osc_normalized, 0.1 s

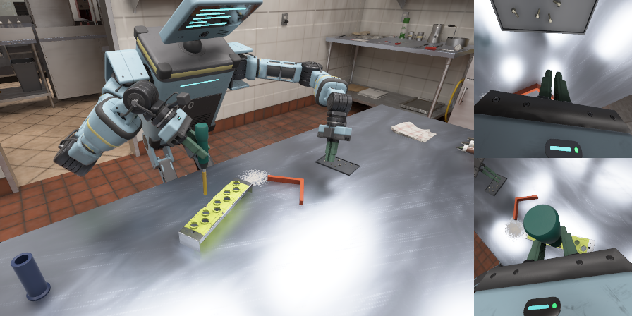R 545 -210 237, 46 55 -70, 77 -64 0, 29. L 608 291 72, 23 -32 -92, 97 5 23, 7. Base. Camera 1145 -542 601, -70 52 -49, 60 80 0

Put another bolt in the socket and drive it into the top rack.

[0.000, 0.000, 0.000, 0.000, 0.000, 0.000, 1.00, 0.026, 0.126, -0.009, 0.004, 0.081, 0.191, 0.84, 0.000, 0.000, 0.000]
